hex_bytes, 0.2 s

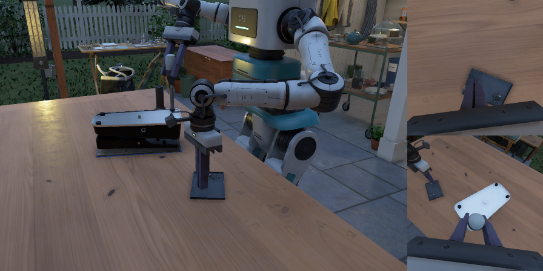R -124 262 1221, -29 86 -42, -82 0 58, 37. L -4 486 826, 0 100 0, -46 0 89, 3. Base. Camera 1282, 0 38 92, 100 0 0

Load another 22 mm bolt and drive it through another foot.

7FB80580D800800800FFF8018017B6800800800FF3800800800
